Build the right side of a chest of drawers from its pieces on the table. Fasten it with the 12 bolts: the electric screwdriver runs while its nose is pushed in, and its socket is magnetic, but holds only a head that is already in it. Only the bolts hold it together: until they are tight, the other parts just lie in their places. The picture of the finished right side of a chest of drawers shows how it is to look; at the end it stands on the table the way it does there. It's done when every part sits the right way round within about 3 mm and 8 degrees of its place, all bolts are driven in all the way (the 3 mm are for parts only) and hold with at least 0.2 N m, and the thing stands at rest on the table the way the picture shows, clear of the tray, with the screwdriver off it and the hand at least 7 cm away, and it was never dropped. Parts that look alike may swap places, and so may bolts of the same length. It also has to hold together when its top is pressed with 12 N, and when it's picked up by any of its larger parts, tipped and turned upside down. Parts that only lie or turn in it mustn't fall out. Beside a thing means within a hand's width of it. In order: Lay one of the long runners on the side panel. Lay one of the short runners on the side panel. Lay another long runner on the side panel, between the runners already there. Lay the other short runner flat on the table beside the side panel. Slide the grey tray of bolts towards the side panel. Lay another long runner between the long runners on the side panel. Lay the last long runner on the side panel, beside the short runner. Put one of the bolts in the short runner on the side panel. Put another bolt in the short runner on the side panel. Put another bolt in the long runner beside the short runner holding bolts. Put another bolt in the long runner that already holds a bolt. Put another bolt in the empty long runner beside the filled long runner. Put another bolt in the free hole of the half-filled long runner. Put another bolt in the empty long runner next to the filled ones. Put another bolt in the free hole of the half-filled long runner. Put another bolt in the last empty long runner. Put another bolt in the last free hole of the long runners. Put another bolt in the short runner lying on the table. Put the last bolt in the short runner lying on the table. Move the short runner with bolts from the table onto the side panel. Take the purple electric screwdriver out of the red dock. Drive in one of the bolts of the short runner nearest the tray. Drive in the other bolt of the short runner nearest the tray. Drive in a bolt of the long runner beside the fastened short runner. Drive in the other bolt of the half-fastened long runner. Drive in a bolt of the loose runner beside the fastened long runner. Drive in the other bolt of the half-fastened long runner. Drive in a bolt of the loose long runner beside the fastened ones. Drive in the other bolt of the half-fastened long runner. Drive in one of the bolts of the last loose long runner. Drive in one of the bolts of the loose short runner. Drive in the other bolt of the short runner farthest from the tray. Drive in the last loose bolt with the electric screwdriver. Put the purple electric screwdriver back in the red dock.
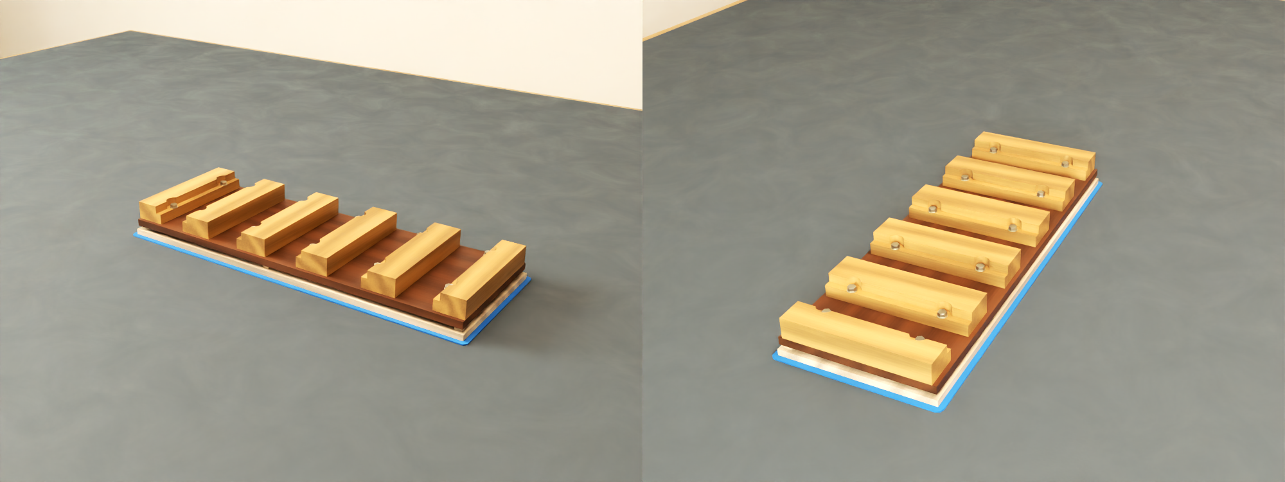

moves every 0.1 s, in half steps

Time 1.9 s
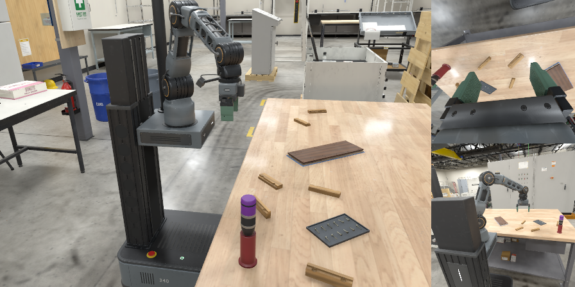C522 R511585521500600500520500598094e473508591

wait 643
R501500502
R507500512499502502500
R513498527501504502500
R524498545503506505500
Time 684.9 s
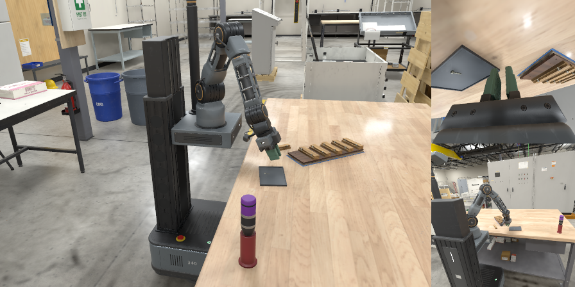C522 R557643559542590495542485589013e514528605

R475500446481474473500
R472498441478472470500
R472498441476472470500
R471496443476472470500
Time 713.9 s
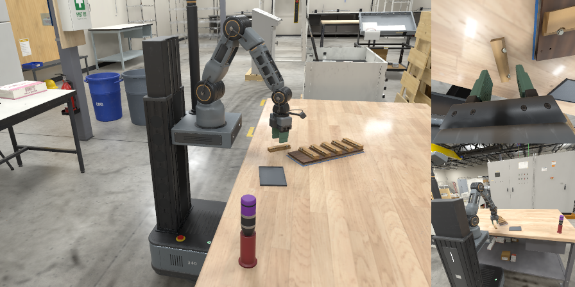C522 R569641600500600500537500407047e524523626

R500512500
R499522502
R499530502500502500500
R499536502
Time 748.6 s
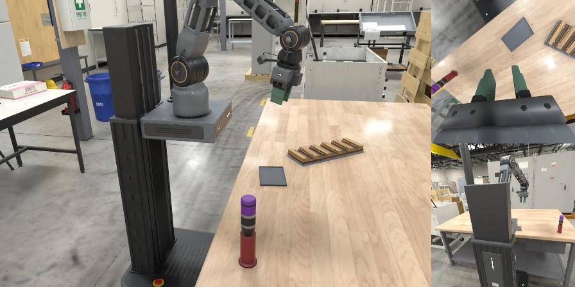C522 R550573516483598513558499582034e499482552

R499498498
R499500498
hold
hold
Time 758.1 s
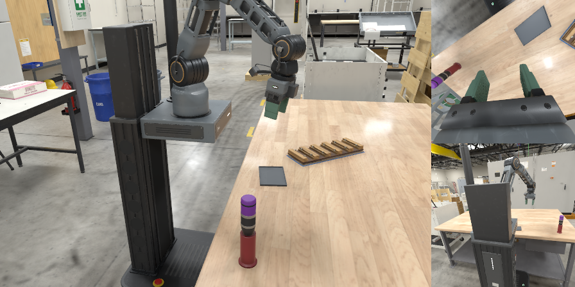C522 R544578498486598510552498585060e500485544

R467532404495488494500
R467532404496488493500
R469532405495488494500
R468530400495488494500
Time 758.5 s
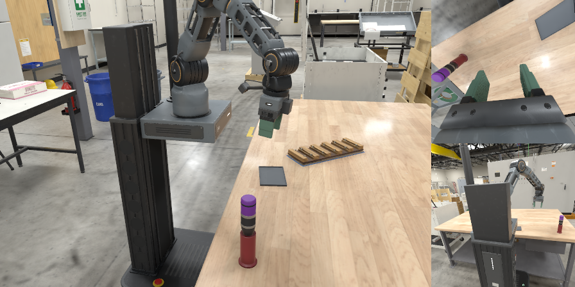C522 R537585476490599507544498590060e501490533

R468528400495488494500
R466528400495488494500
R467528402495488494500
R467528402495488494500
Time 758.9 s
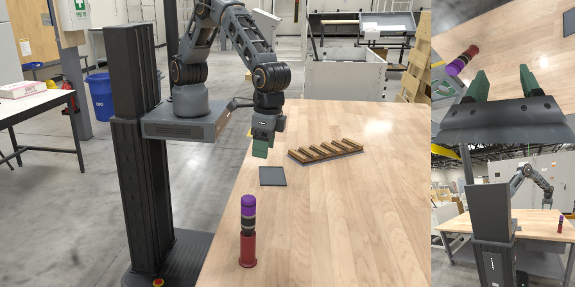C522 R530591455494600504536498593060e500498520

R468528400496488493500
R467528402496488493500
R467528404495490494500
R468524413497490495500
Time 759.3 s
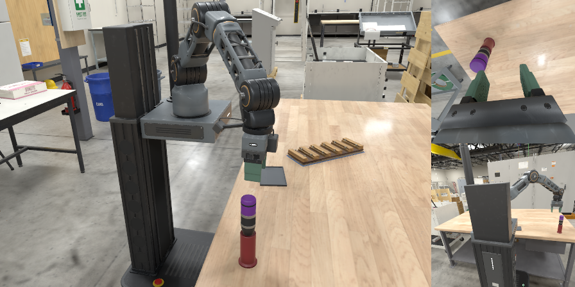C522 R523597435498600502528499596060e498510508

R472522420497490495500
R481518440497492497500
R488512463
R495506482
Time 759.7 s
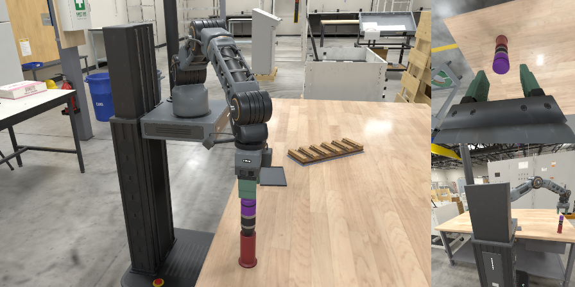C522 R519600425500600501524499597060e496521501

R498502493498500499500
hold
hold
hold
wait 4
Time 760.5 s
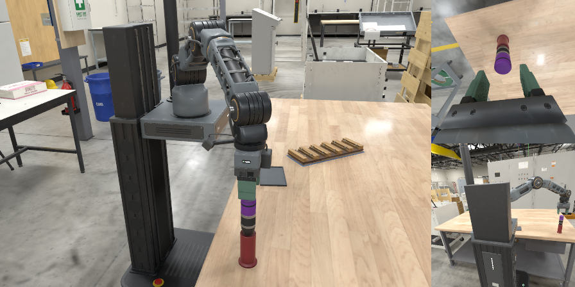C522 R519600424500600500524500597060e496522500

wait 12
R500504500
R498510499
R498520501
R499530502
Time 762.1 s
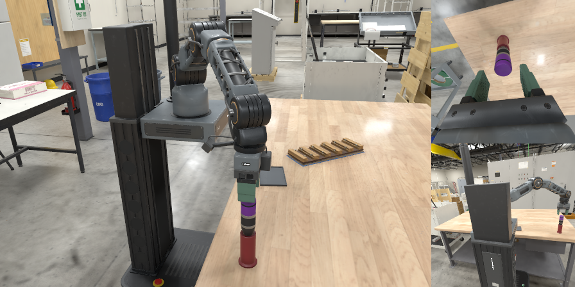C522 R518602424500600500524500597060e496522500

R499540502
R498544499
R498546499
R498544499
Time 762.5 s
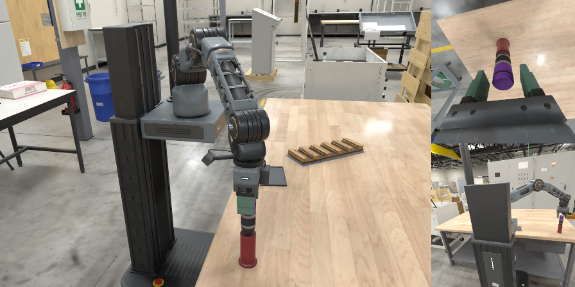C522 R518610424500600500524500597060e496527498

R500538500
R500530500
R501520498
R501512498
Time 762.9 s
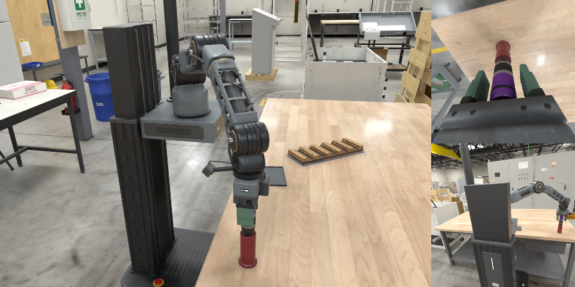C522 R518618424500600500524500597060e497531497

hold
hold
R500500500501500498460
R500500500501500498460
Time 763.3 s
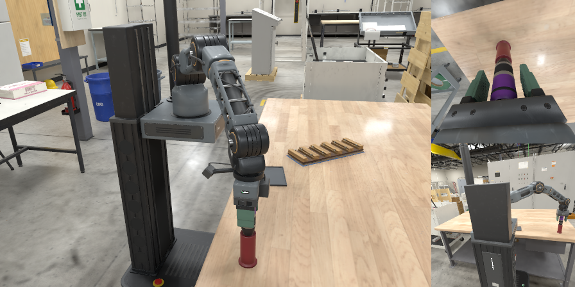C522 R518619424500600500524500597060e496531497

R500500500500500500460
hold
R502500501500500500460
R500500500500500500460
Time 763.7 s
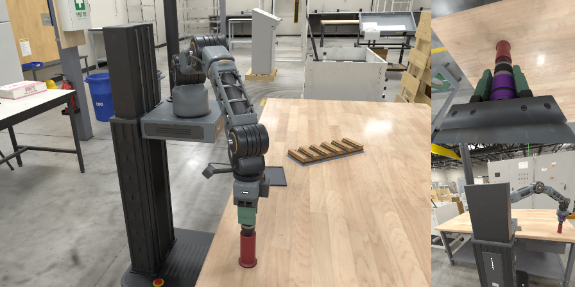C522 R518619424500600500524500597038e496531497

R501500498500500500490
R501500498500500500490
R500500500498500499490
hold
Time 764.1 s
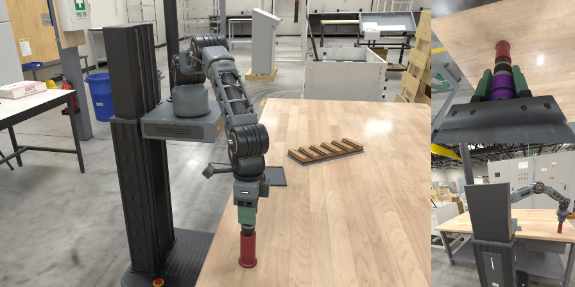C522 R518619424500600501524499597036e496531497

hold
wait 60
R501496498
R501492498
R501482498
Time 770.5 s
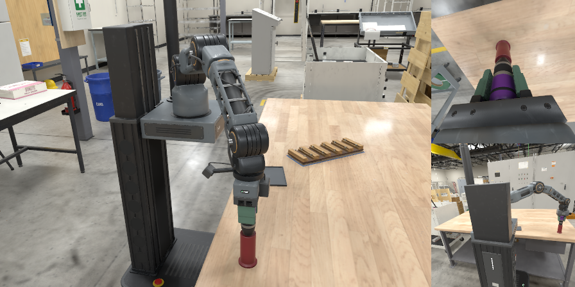C522 R518618424500600500524500597036e496531497

R500472500
R500456500
R500444500
R502434501
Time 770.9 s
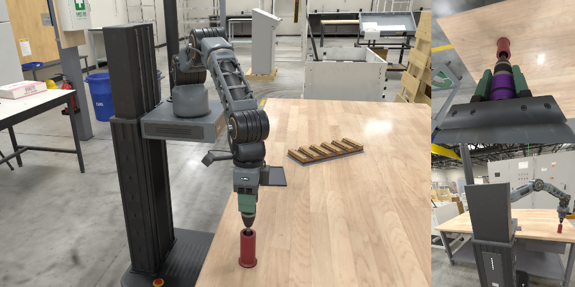C522 R518610424501600500524500597036e496526498

R502428501
R501424502
R501424504
R504430516
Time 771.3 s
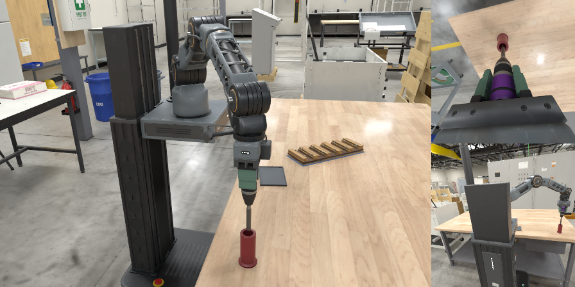C522 R518593424501600500524500597036e495519502

R510438530
R520454552
R528466571
R536478588502502501500
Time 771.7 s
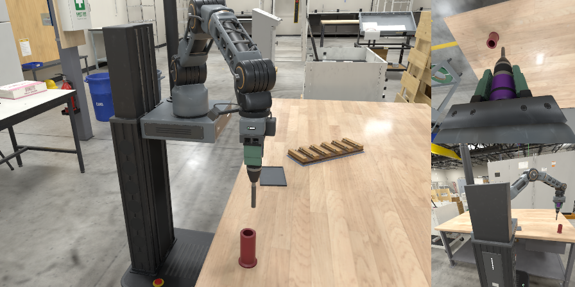C522 R522586434501600500524500597036e496507510

R540482596
R538488600
R539490598
R537490599500502500500
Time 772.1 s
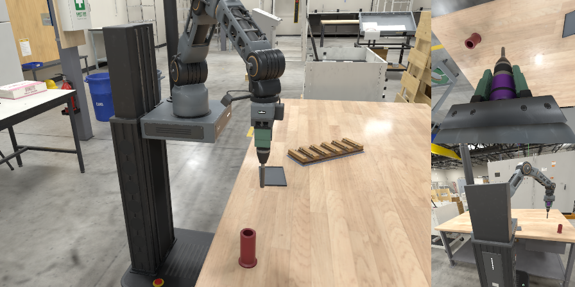C522 R531583457500600500525500597036e497495522

R537488599
R536488601
R538488600502502501500
R538488600
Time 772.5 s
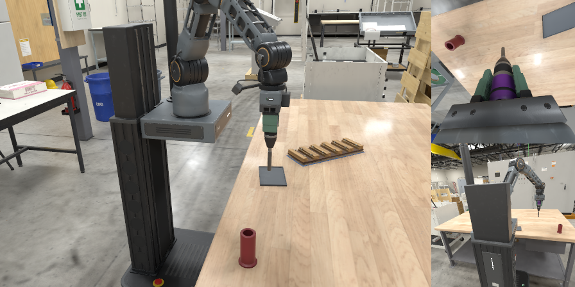C522 R539581477500600500526500596036e498487535

R538486600
R540486602
R541486605500502500500
R542488603
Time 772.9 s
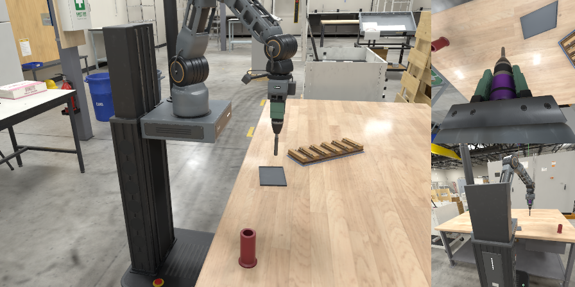C522 R547578499500600499527501596036e497482547

R540488602501502498500
R540486600502502499500
R542484603
R542486601
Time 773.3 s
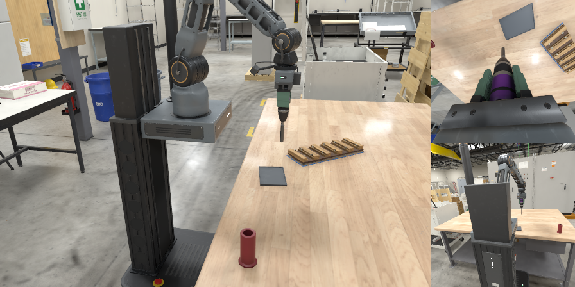C522 R556576520500600500528500596036e495480556

R540488600500502500500
R535490590
R532490579
R524490558
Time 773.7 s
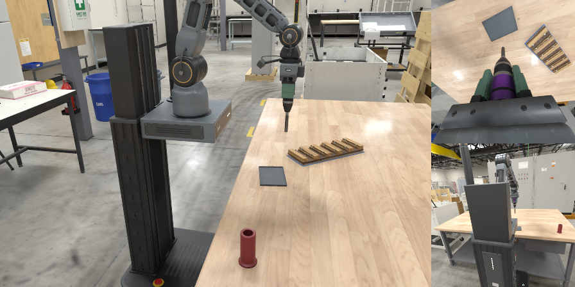C522 R562574536500600500529500596036e495479561

R518492537
R511494518
hold
hold
hold
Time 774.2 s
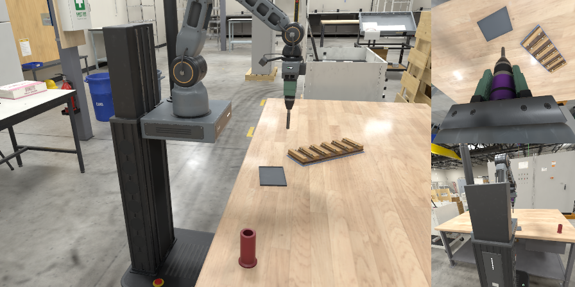C522 R564574541500600500529500596036e495479562

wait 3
B499500502
R501498504 B497500507
R503498511500498500500 B494500515
R504498520500494500500 B490500524
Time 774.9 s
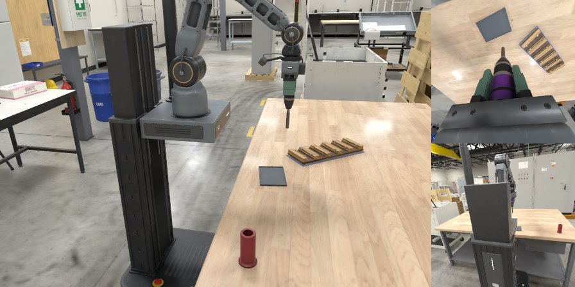C522 R564574544500600500527500596036e494479564

R504498526500492500500 B486500532
R504498528500492500500 B483499539
R504498528500494500500 B480499547
R502498528500494500500 B477499553
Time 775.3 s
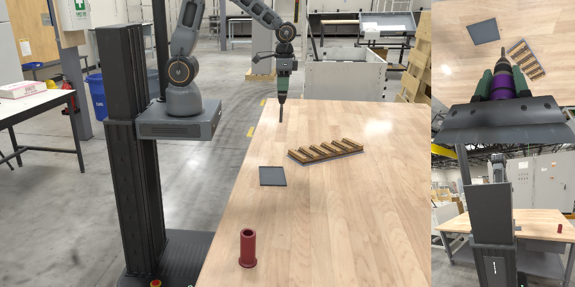C522 R560574563500600500511500599036e489479570

R501498525500494500500 B474499558
R499496525501494498500 B472498565
R499496523502494499500 B469498571
R497498522502494501500 B467498575
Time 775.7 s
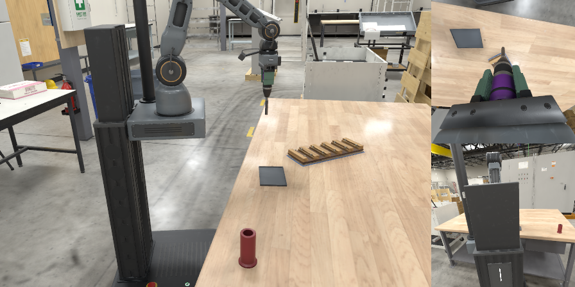C522 R549574588500600500488500599036e477479578

R495498517500496500500 B466498577
R498498514500496500500 B465497582
R496498513500496500500 B463497585
R495498511500496500500 B462497585
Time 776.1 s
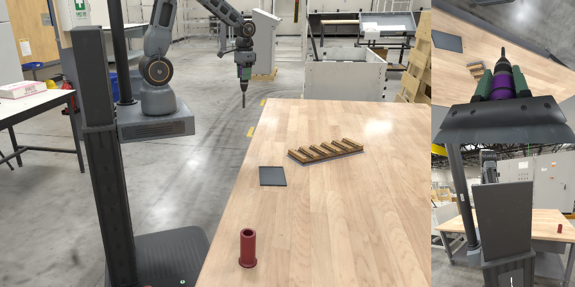C522 R527574614500600500462500593036e461479584

R496498507 B462497586
R499498504 B462497587
R499498504 B461497587
R498496499 B462497585
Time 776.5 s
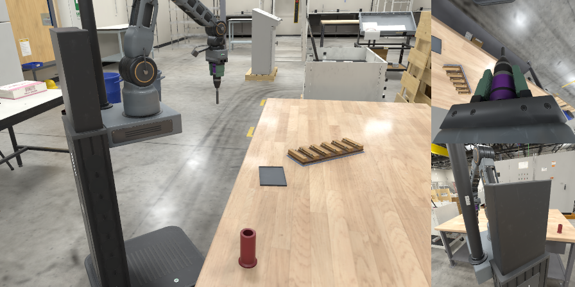C522 R497574632500600500440500580036e442479586

R501496496 B463497584
R506498494 B465497580
R507498492500502500500 B466497577
R509498490 B468497572
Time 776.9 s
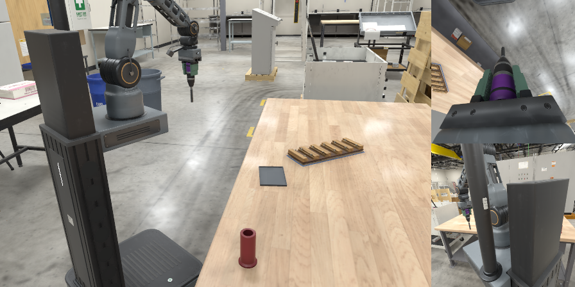C522 R468574640500600500423500564036e424479583

R513498491500504500500 B470497567
R516498490500506500500 B473498561
R518498489500506500500 B475498555
R519498487500506500500 B478498549
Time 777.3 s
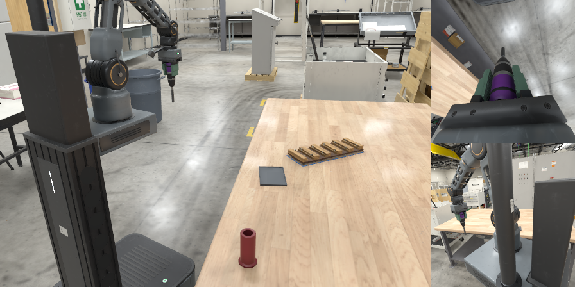C522 R447574640500600500414500551036e412479577

R519498487 B481498543
R522498490500506500500 B484499535
R524498489500506500500 B487499528
R524498489500508500500 B491499521
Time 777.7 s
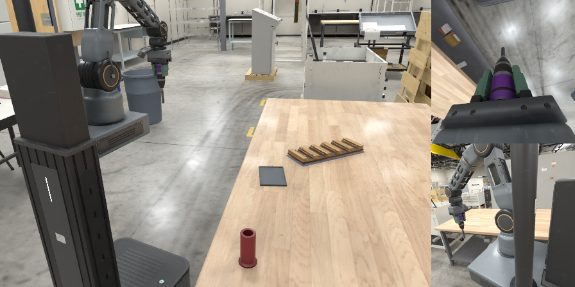C522 R438574637500600500411500545036e406479572

R524500489500506500500 B495499514
R524500489500506500500
R522498488500506500500 B507499502
R517498491500506500500 B520499502
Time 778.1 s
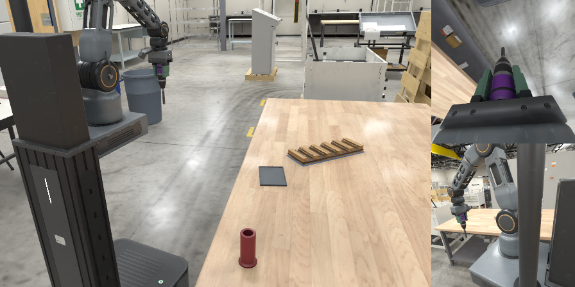C522 R439574635500600500412500547036e406479572

R511498499 B533499504
R503500505 B544500508
R495498503 B554500509
B561500507
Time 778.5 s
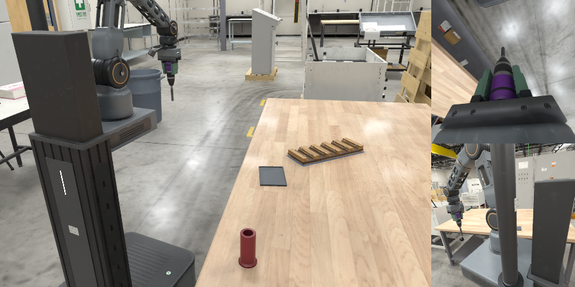C522 R449573649500600500413500549036e414479587

B565501506
B566501506
B564501505
R502498501 B559501503
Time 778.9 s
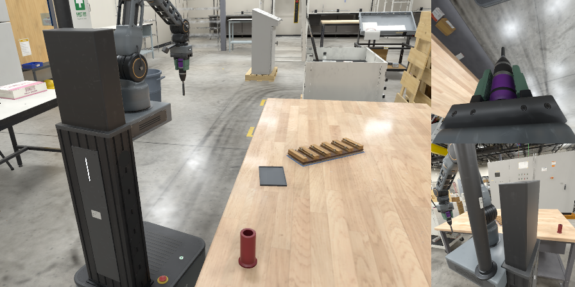C522 R461574674500600500413500549036e426479611

B552501503
R501496496 B542501502
R501496496 B530501501
R502496494500502500500 B517501500
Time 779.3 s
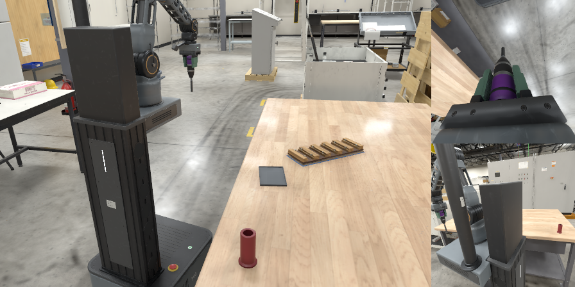C522 R469574691500600500412500548036e434479627

hold
R502496494
hold
hold
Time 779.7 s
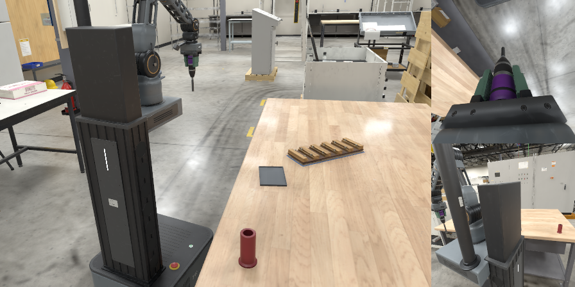C522 R470573692500600500413500549036e435479629

hold
hold
hold
hold
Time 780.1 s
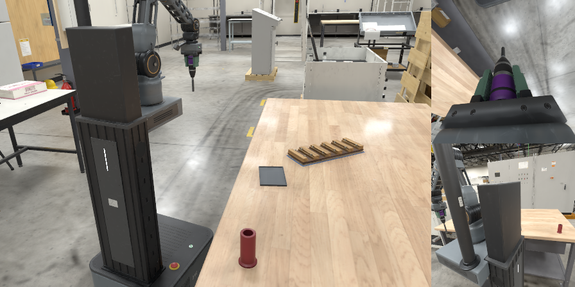C522 R470574691500600500413500549036e435479629

hold
R498498499
R500498500 B500500500
B500500499
R502498499 B502500495
R508498494500502500500 B504500488
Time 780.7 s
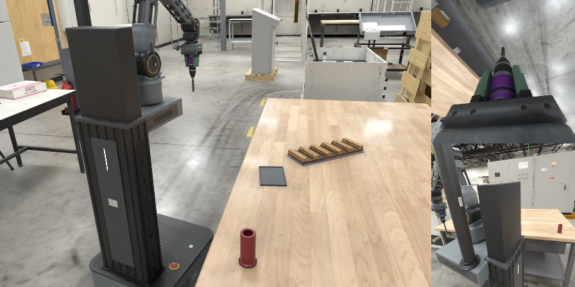C522 R470574691500600500413500549036e435479629

R517498491500506500500 B507500478
R522498488500508500500 B510500469
R526498485500508500500 B513500461
R524498484500508500500 B516499454
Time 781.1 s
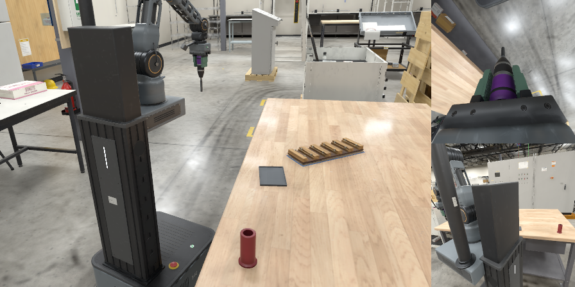C522 R481573688500600500418500558036e440479630

R522498484500506500500 B518499447
R519498485500506500500 B520499441
R517498484500506500500 B522499436
R515498484500506500500 B524498429
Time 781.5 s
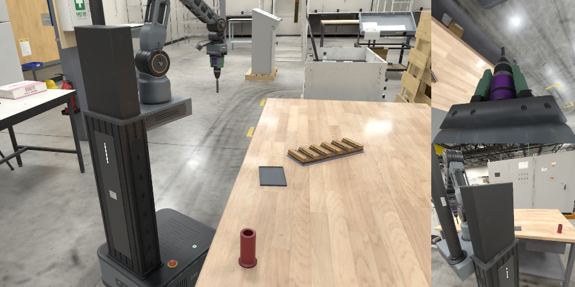C522 R505573679500600500434499575036e450479632

R515498484500506500500 B526498423
R514498483500506500500 B527498419
R510498486500506500500 B528498417
R507498490 B529497414
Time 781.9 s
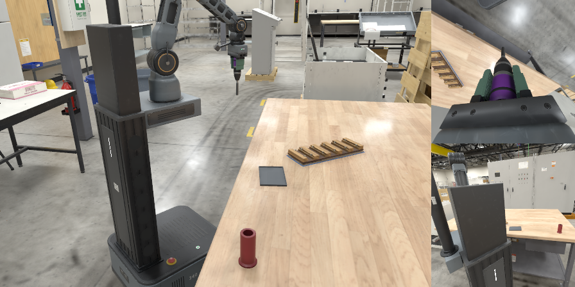C522 R529574664499600500456499590036e464479633

R505498489500502500500 B530497412
R505498491500502500500 B530497411
B531497412
B531497413
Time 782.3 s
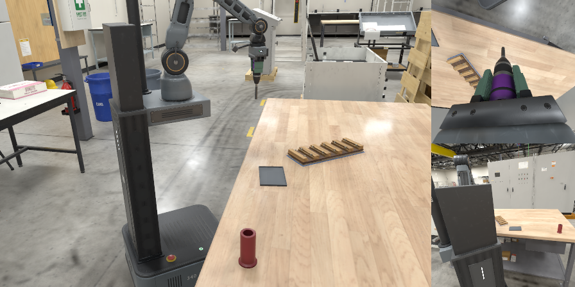C522 R549573642500600501482499598036e478479630

R499498502 B529497416
R497498503 B528497417
R498498506500498500500 B528497421
R501498509 B527497425
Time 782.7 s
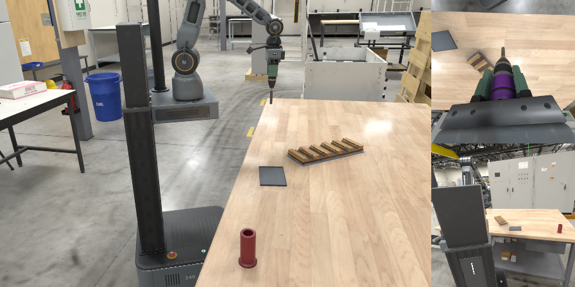C522 R561574622500600501503499600036e491479625

R501498511500496500500 B525498430
R498498512 B523498434
R499498516500496500500 B521498440
R503498518500494500500 B519498445
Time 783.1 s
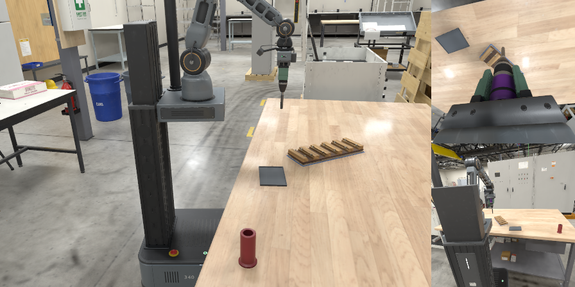C522 R570574602500600501523500597036e500479619

R503498518500494500500 B517498452
R504496520500494500500 B514499460
R506496523500494500500 B512499467
R507498525500494500500 B509499475
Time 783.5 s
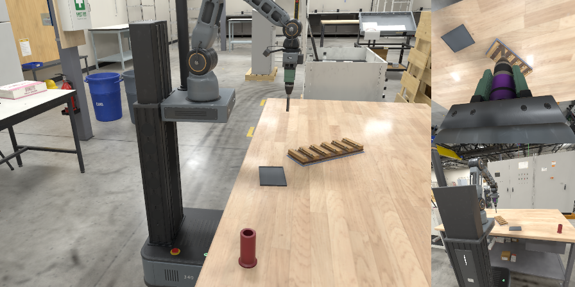C522 R574574593500600501529500596036e506479615

R505498525500494500500 B506499482
R505498525500492500500 B503499489
R505498525501492498500
R506498523501494498500
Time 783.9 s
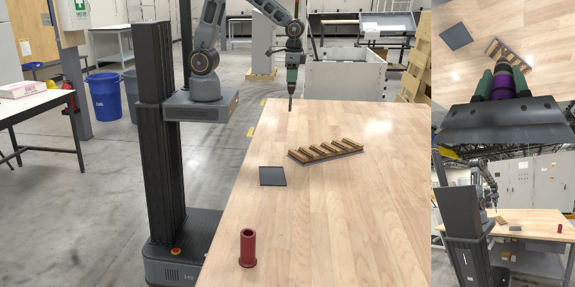C522 R577574594500600501528500596036e508479615

R504498516500496500500
R503498509
hold
R499498502
